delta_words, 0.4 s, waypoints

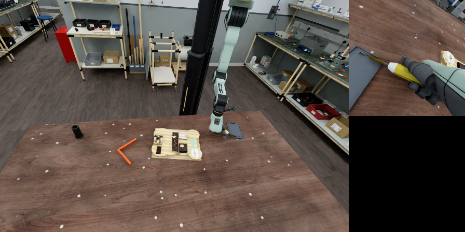R 365 825 760, 10 90 42, -16 43 -89, 0, tips 80 114 95, 28 41 84, 7 39 70, -16 37 60. Base. Camera 1592, 6 68 73, 100 -9 0

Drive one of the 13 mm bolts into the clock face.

R right 14 down 1 near 11 ccw 3t498500501i500500498m500504499r500505498 B500500500
